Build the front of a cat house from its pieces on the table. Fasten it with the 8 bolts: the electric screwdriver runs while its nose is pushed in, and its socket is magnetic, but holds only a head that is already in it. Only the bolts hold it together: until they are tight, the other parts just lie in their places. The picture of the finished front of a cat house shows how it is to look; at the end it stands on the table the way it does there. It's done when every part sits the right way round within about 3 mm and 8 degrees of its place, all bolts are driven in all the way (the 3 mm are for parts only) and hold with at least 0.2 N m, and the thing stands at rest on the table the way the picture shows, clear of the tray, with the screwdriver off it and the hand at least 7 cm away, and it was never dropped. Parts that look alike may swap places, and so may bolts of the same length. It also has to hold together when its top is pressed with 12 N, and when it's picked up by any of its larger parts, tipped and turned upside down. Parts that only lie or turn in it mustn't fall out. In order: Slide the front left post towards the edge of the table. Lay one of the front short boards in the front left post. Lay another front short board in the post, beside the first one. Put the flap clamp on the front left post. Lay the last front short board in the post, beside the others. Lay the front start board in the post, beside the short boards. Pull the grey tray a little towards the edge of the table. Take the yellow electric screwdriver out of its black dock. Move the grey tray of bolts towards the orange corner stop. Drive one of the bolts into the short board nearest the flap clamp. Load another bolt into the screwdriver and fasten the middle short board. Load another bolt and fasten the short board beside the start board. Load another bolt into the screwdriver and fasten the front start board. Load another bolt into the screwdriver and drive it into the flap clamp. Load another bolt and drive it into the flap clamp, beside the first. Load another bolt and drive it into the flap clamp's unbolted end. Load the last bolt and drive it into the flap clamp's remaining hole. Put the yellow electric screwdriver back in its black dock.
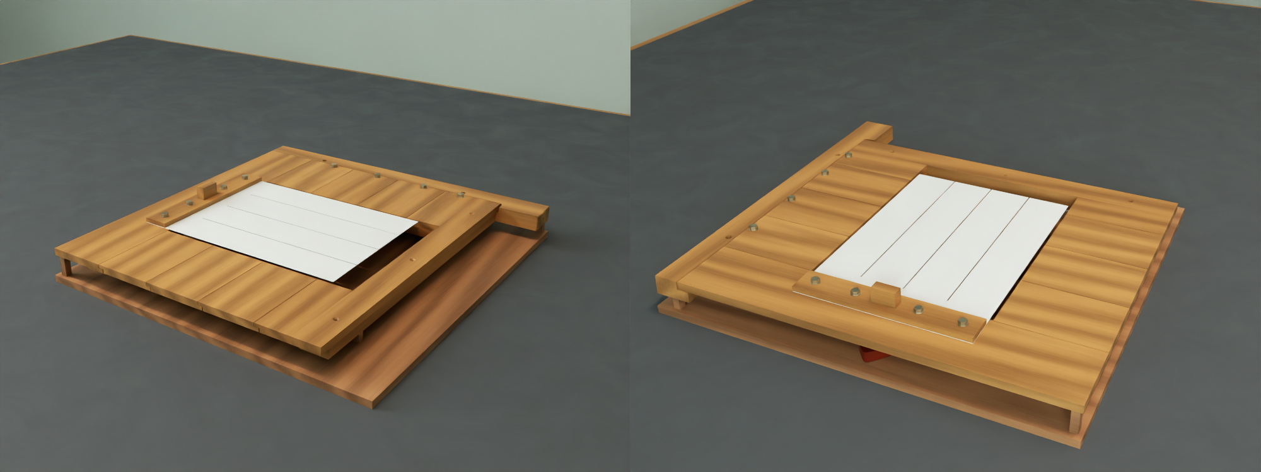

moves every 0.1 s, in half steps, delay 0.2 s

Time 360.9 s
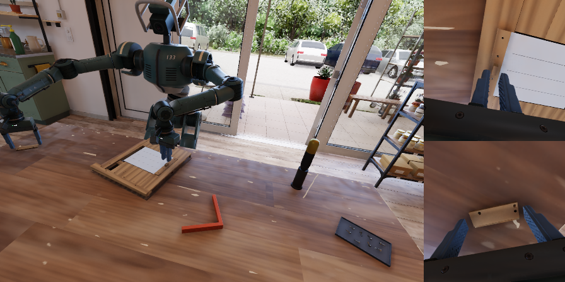C531 R292639443501600499412500453088e317563511 L463623413504600502410502545015e525554448

R500510500
R500504500502500501503
hold
R500502500499500502495
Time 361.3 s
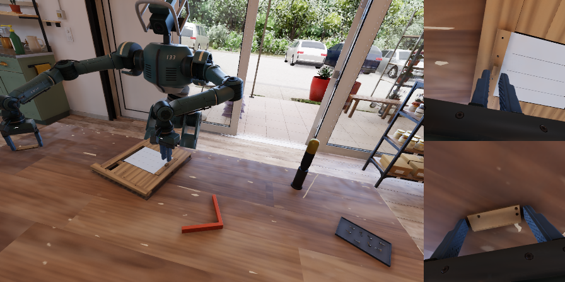C531 R292641443501600499412500453088e317564511 L463623413504600502410502545015e525554448

hold
hold
R498502499500500500484
hold
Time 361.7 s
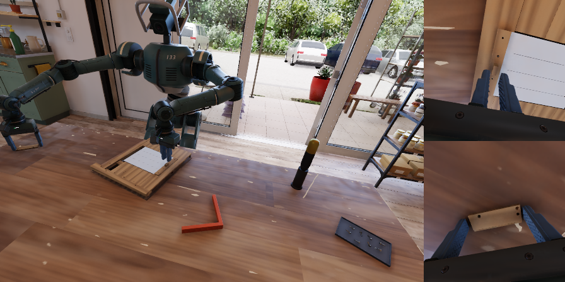C531 R292641443501600499412500453086e317564511 L463623414504600502410502545015e525554448

R498502499
hold
hold
R498502499499500502493
R498502499499500502504
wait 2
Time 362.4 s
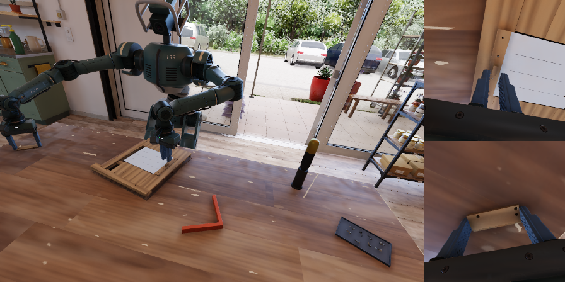C531 R292641443501600499412500453076e317564511 L463623414504600502410502545015e525554448

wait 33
L498500499500500500503
R497490501 L489486508504492511500
R497470501 L478468523508480526506
R502444501 L466444539514468542500
R506426501501500498500 L454426551522458557506
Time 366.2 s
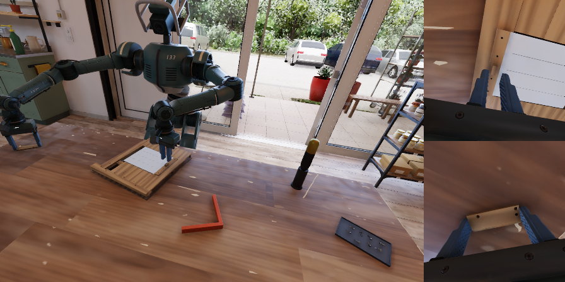C531 R292640443500600499412500453076e317564511 L463622414501600503410500543018e526554449

R521418499499500493500 L447412557530454563500
R537420497497500488500 L446406559538452564505
R560428499496500480500 L446402559545456565500
R580436504495500473500 L447400557549460565506
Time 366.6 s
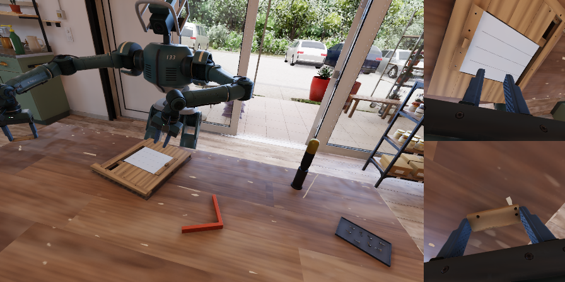C531 R293626443502600499412501453076e314558515 L454609424463592512409461514030e538555455

R591446508493500468500 L448400555555466561500
R599452506492500465500 L450400554558470560505
R606456505493500463500 L453398553561476559500
R612456506494500462500 L457398555562482560503
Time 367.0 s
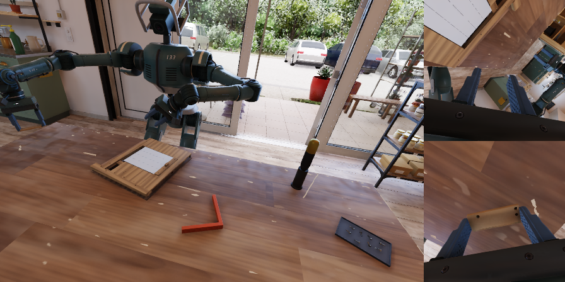C531 R308612443519598494413514453076e312554521 L443590437422559521437428470042e548559464

R612456511492500461500e492496527 L465410547555490552500
R609458513491500463500 L475430535545494541500
R604458513491502463500 L484458519528498524500
R601458510493500463500 L494484508
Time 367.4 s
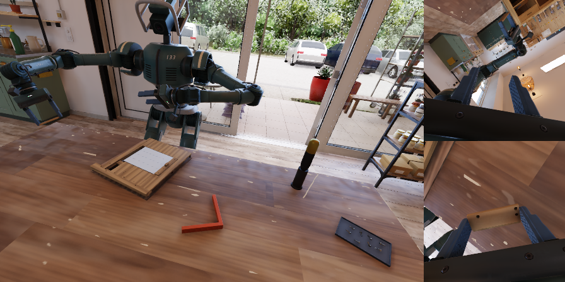C531 R331603445543590489419533451076e310554526 L434570449404514525473430433050e552566469

R601456505493500463500
R601458505493500463500 L500500500499500502500
R602458504491500463500
R603456502491500463500
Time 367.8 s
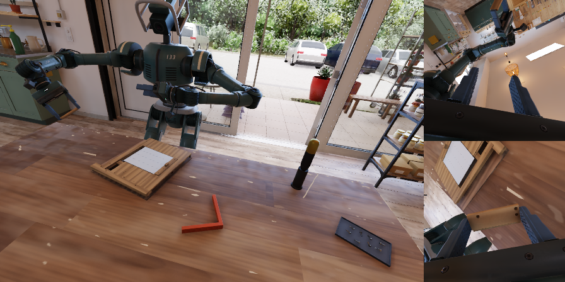C531 R352594448564575484430550449076e309555531 L431564452403500525481437425050e551569469

R600454503493502463500
R596452503493502463500e502506496
R597452506493500463500
R605450507490500464500
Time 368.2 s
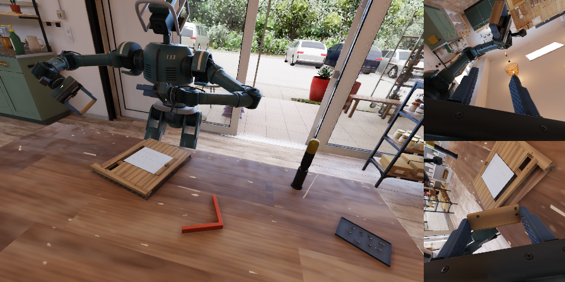C531 R373585448581555480444563446076e309557531 L431564452403500524481437425050e551569469

R607452508490500464500
R604450509491500463500
R597452510493500463500
R594454511492500465500
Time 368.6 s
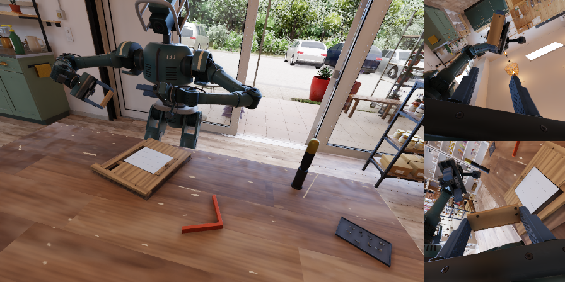C531 R395575450592531478462572442076e310560528 L431564452403500525481436425050e551569469

R580460509494500471500e516530466
R564468506494500475500 Le502496496
R539480501496500485500
R517490501
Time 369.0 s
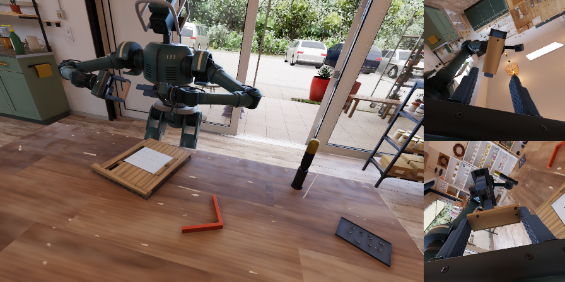C531 R415566452597507477480576438076e313567522 L431564452403500525481436425050e551569469

R502498501
hold
hold
hold
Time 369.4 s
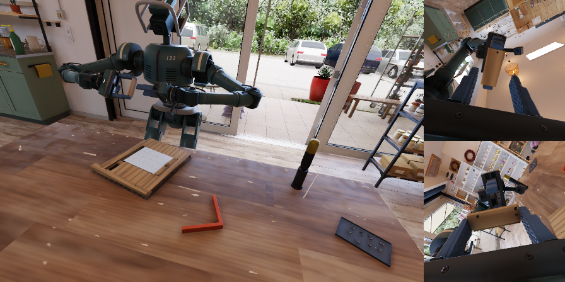C531 R420563452597500477485576437076e315570519 L431564452403500524481436425050e551568469

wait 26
L500500500500500500496
L489498506
L475496510500502500494
L465496514
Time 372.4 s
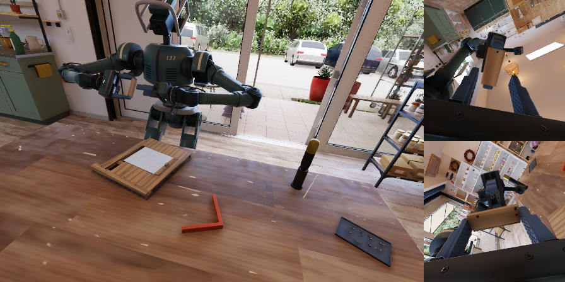C531 R420564452597500477485576437076e315570519 L431564452403500524481436425046e551568469

L463498513
L471500511
L482500505
L488500501
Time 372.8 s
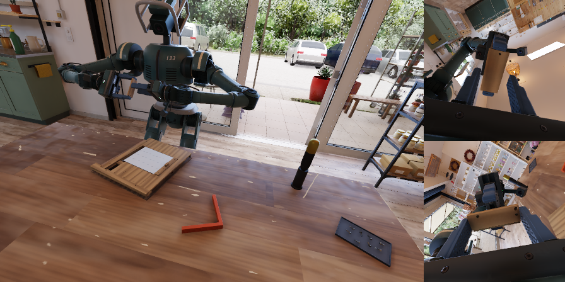C531 R420564452597500477485576437076e315570519 L425564454403500525481436425042e547569465

L490500502500500500503
L493502501
L497502501500500500495
hold
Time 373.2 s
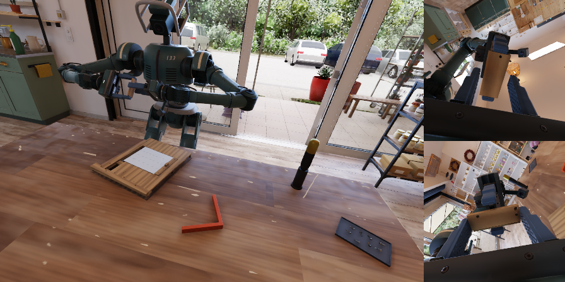C531 R420564452597500477485576437076e315570519 L422564455403500525481436425045e545569463

L500500500500500500485
hold
hold
hold
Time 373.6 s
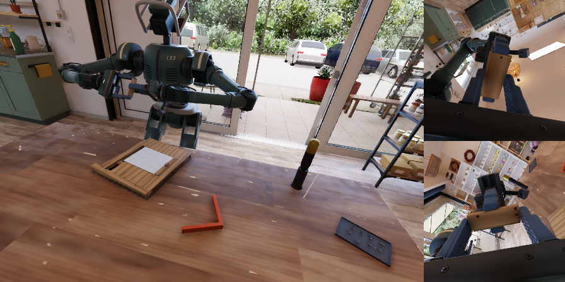C531 R420564452597500477485576437076e315570519 L422564455403500526481436425031e545569463

L500498500500500500494
hold
hold
R502500501500500500500 L500500500
hold
hold
R500500500
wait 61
R500500500500500500514
R500500500500500500512
hold
hold
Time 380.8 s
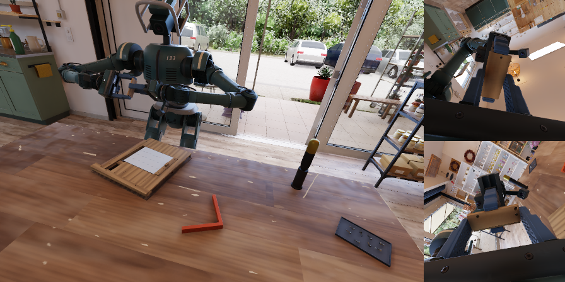C531 R420564452597500477485576437076e315570519 L422564455403500526480436425030e545569463

hold
R490502502
R473502505
R463502509 L495514491493500492500
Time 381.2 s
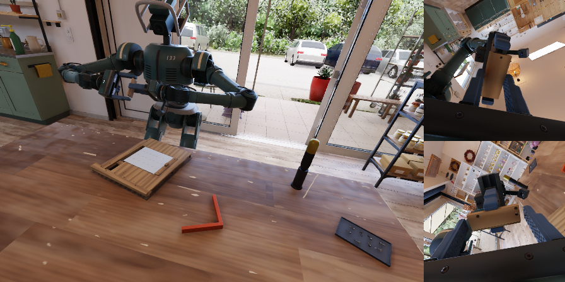C531 R420564452597500477485576437088e315570519 L421564455403500526481436425030e545569463

R463500509 L490538478478502481500
R463510507501500507500 L482564463462506464500
R460528505504500520500 L475586449448512451500
R450550508510500536500 L473596439440518443500
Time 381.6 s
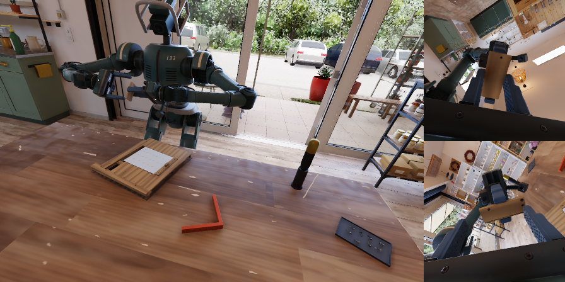C531 R412564454597500477485576437088e313570524 L420569452404511526474431433030e543567461

R437568508512500550500 L480600435439522441500
R425578509513500557500 L484600435443528438500
R419582513514500560500 L483598432447534438500
R412584514516500560500 L481598432451540435500
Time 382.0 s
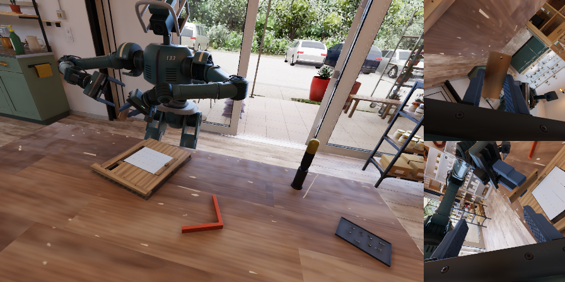C531 R401575456593528477464573442088e310562530 L416589439422558524438428469030e530554451

R405582513515500562500 L483596432457544436500
R406580511515500562500e497476501 L488594432463548437500
R413576510516500560500 L491592434470550437500
R415574511515500562500 L492584446477544445500
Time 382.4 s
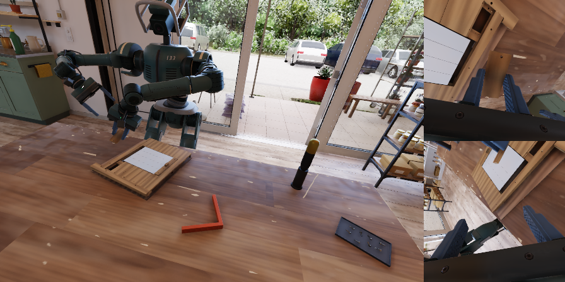C531 R382592458572567482435556449088e308556534 L413608423464592517408462513030e503546443

R413574512515498562500 L488574459486534458500
R413572512514500560500 L491562476494522475500
R413568510514500560500 L493552492498510490500
R425556509511500552500 L496536500
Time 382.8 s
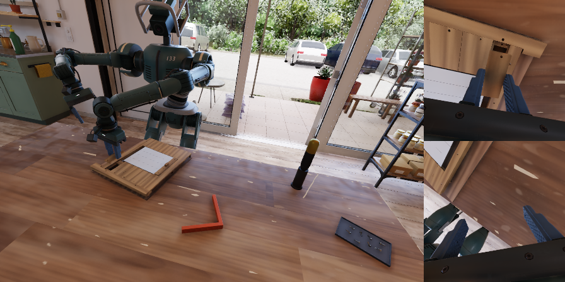C531 R363607461536593491416528454088e308553532 L411623411503600508409499542030e473551446

R441542508510498540500 L496516503500500500500
R463526507506498525500 L499504502
R486512502503500512500
hold
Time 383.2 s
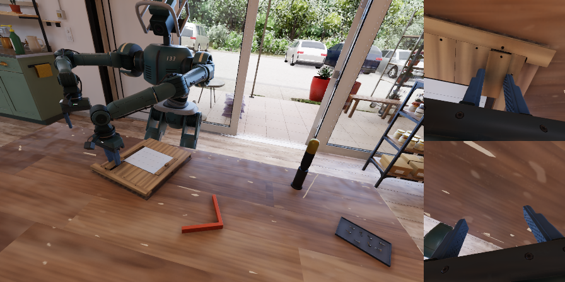C531 R349617462503600499411502455088e310554527 L410629411506600507410502544030e467556448

hold
hold
hold
hold
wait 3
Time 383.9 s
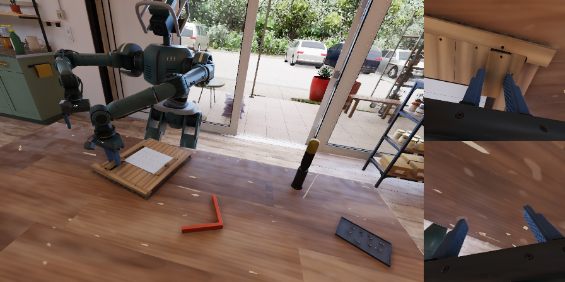C531 R348618462500600499411500455088e310554526 L410629411506600507410502544030e467556448

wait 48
L499504502499500502500
L501512503496502503500
L502514501496502505500
L498510499496500503500
L495504497497500501500
L495504497495500502500
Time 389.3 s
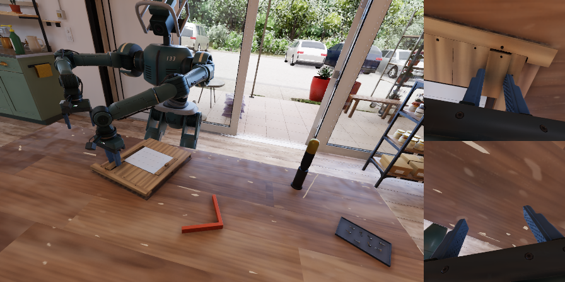C531 R348618462500600499411500455088e310554526 L410631411504600506411501545030e469556448

L498506499491500505500
L500508500490500507500
hold
hold
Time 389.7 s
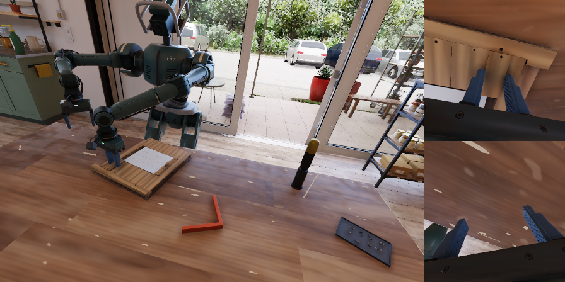C531 R348618462500600499411500455088e310554526 L410631411503600502410501545030e470556447

L498502499499500502514
L498502499499500502506
hold
R500500500
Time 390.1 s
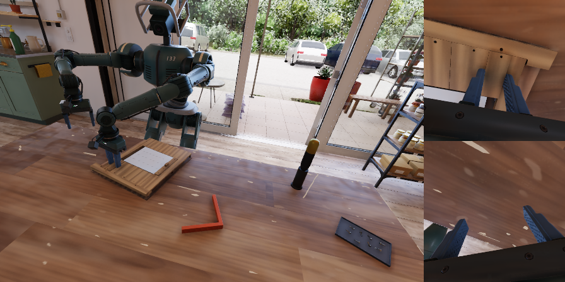C531 R348618462500600499411500455088e310554526 L410632411501600499410501544030e471556447

L502500501
L502496501
L500492500501500498500
L497492496504500497500
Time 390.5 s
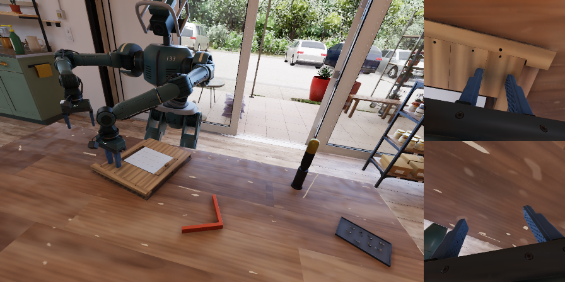C531 R348618462500600499411500455088e310554526 L410632411500600499410501545036e472555446

L495496497504500497484
L496500498
L496502498501500498474
L499504497
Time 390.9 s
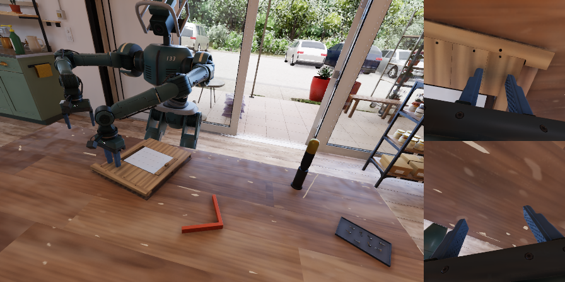C531 R348618462500600499411500455088e310554526 L409631410501600500410501544034e470555447

L498506499
L499508497
L501508498
L500506500
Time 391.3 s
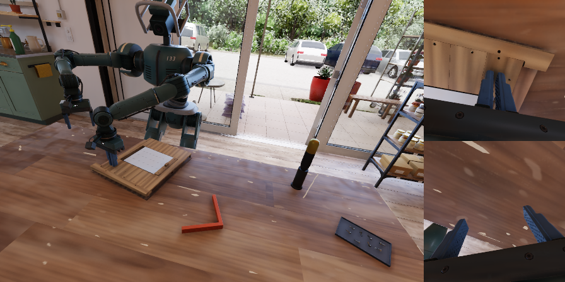C531 R348618462500600499411500455088e310554526 L409632410502600501410502544005e469556448

hold
hold
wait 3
Le510524498
Re499500502
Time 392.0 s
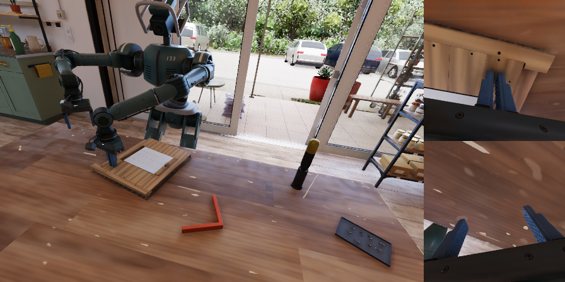C531 R348618462500600499411500455088e310554526 L409632410502600501410502544005e468557448

hold
hold
hold
hold
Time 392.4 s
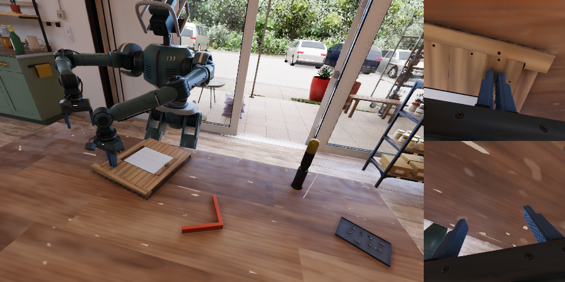C531 R348618462500600499411500455088e310554526 L409632410502600501410502544005e469559448

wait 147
L500500500
L500482500
L508462497500496500511
L528446487499484502500
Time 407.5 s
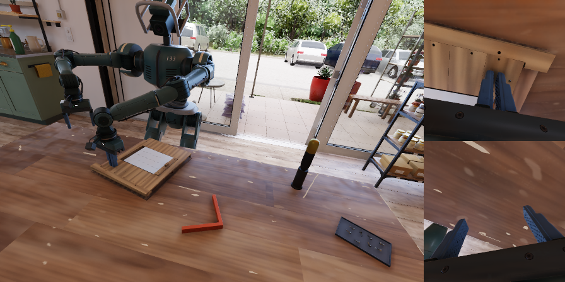C531 R348618462500600499411500455088e310554526 L409632410502600501410502544005e469559448

L551448475501470503521
L572462465502460501500
L585478460500454500520
L591486461500450500500
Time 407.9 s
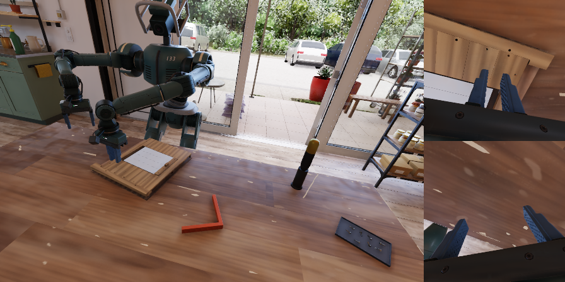C531 R348618462500600499411500455088e310554526 L415623408501600501406501534025e476553445

L590488463500450500520
L587488461501450498500
L584490458501450498520
L585488456502450501500
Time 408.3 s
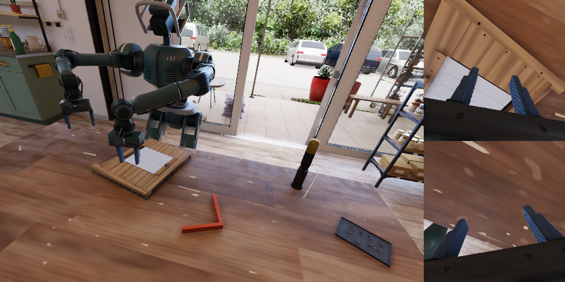C531 R348618462500600499411500455088e310554526 L433619401501600501400501500054e491550443

L584486458502452501520
L588484459500450500500
L584484462501450498519
L582486461501452498500
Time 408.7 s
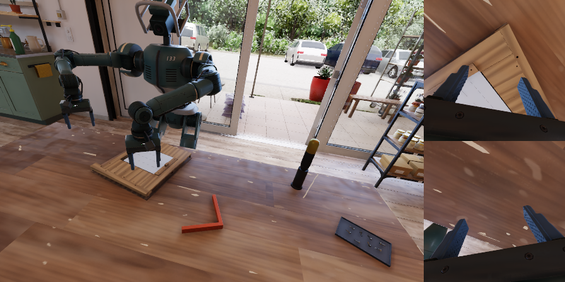C531 R348618462500600499411500455088e310554526 L451617393500600503407501464083e502548443

L580486462500454500513
L566490471500462500500
L548492483500472500500
L526496492500484500500
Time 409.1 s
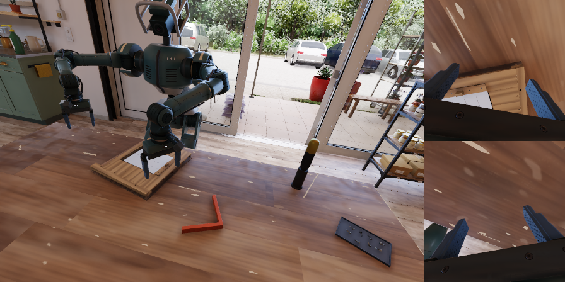C531 R348618462500600499411500455088e310554526 L467614386499600503425501434110e510547444

hold
hold
hold
hold
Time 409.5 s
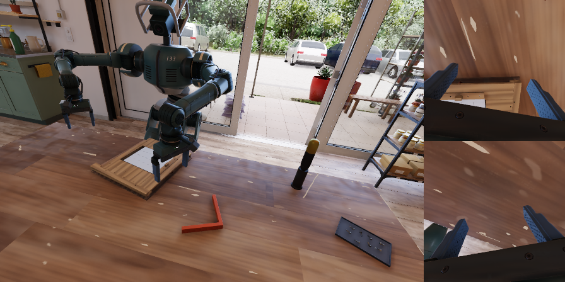C531 R348618462500600499411500455088e310554526 L474613384498600503435501424110e513547445

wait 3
B500502500
B500504500
B500507500
B500509500
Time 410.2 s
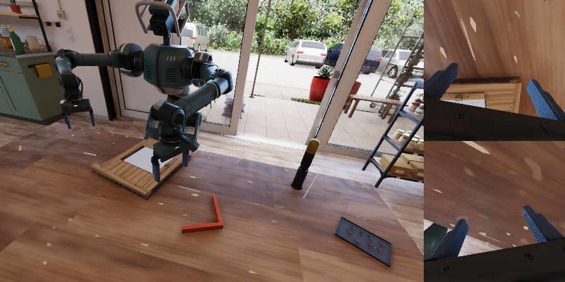C531 R349618462500600499411500455088e310554526 L474613384499600502434501425110e513547444

B500511500
B500514500
B500516501
B500518501
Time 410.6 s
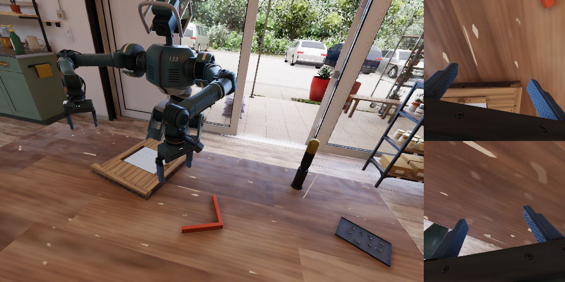C531 R353618461500600499411500455088e313554525 L478613383498600502434501425110e516547444

B500519500
B500521500
B500523500
B499526501
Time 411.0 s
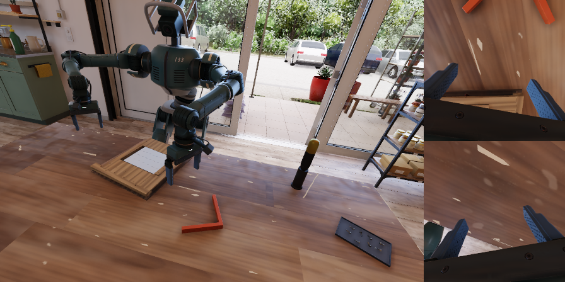C531 R360618459500600499411500455088e321554523 L486613381498600502434501425110e523547442

B499528501
B500529501
B500531500
B500533500
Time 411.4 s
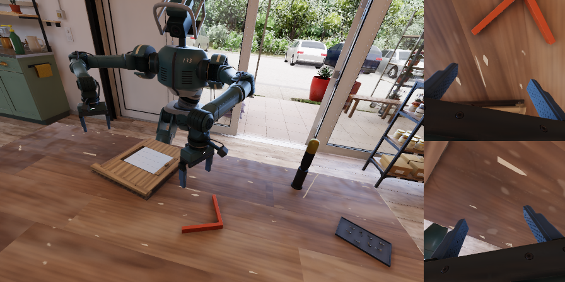C531 R371618457500600499411500454088e331554521 L497613379498600502435501424110e534547440

B500534500
B500534501
B500536501
B500537501
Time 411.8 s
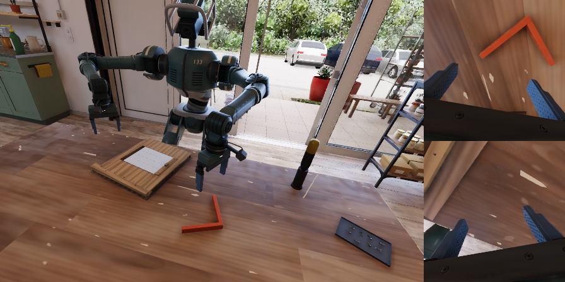C531 R385618454500600499411500454088e344554517 L510613375498600502435501424110e547547437

B500539500
B499539500
B499540501
L500500500 B500541501
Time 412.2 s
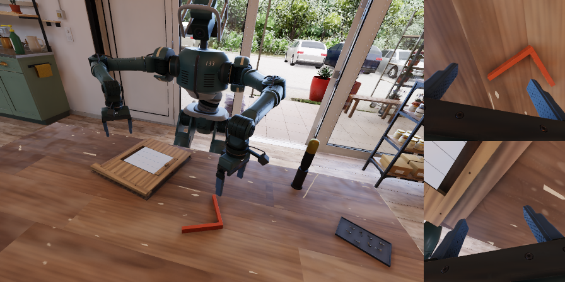C531 R400618450500600499411500454088e359554513 L526613372498600502435501424110e562547433

B500541501
B500541500
B499542501
B500542501
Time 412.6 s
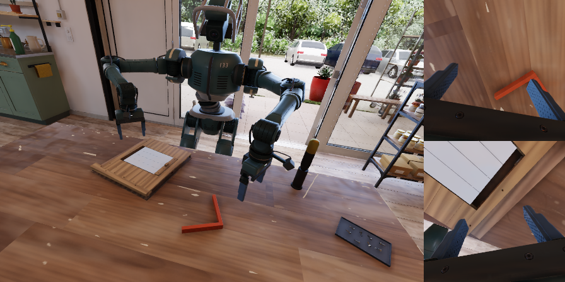C531 R417618446500600499411500454088e376554509 L543613368498600503435501424110e579547430

B500542501
B500542500
B499541500
B499541501
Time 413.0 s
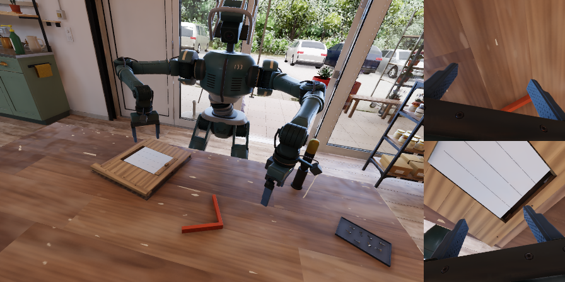C531 R432618442500600499411500454088e393554505 L559613365498600502435501424110e597547426

B500541501
B500541501
B500539501
B500538501
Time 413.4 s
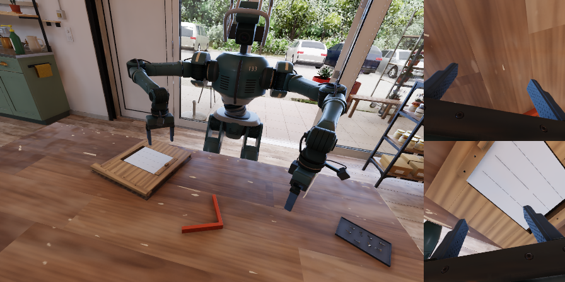C531 R452618438500600499411500454088e410554501 L578613361498600502435501424110e614547422

B500538500
B500537500
B499535501
B499534501
